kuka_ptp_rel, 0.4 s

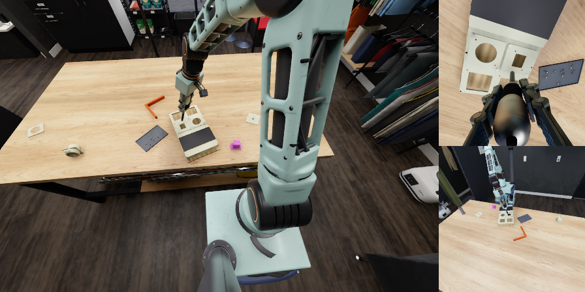R joints -1 26 24 107 7 37 -37, 501 242 932, 12 31 -94, -80 59 9, 31. Torso joints 309. Base. Camera -13 129 1428, 50 -5 -87, -9 -100 0

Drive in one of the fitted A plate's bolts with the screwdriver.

PTP_REL {A1 -12.23, A2 -2.83, A3 -12.53, A4 -0.20, A5 -6.22, A6 3.71, A7 32.15}
GRIP(19.2)
